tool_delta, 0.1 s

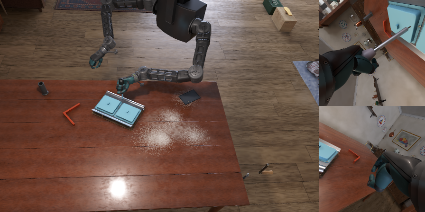R -378 1274 1262, -28 91 -32, -58 -43 -69, 3, tips 17 34 106, 18 60 108, 7 44 74, -10 40 66. L -165 1194 976, -26 5 -96, 96 -5 -26, 0, tips 36 -62 103, 19 -35 72, 5 -34 71, -9 -30 65. Base. Camera 1419, 6 80 59, 100 -8 0

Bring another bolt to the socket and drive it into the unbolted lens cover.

R500500500500500500499t500500500i499500500m500499499r500500499 L525498500500501500500t499498499i501490486m499489490r499490488
